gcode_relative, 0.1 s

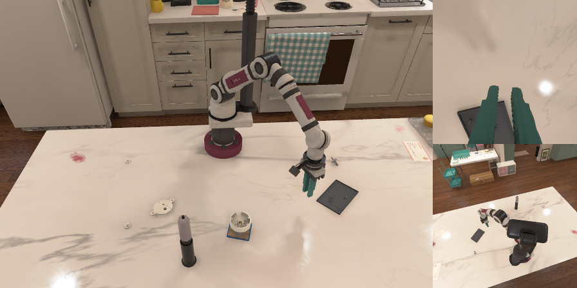R 367 280 92, -4 4 -100, -91 -41 2, 15. Camera 1133 -48 964, -77 1 -64, 3 100 -2

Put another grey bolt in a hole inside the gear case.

G91 G1 X-6.7 Y18.2 Z-4.5 A-0.5 B-0.3 C-0.4 S15.2
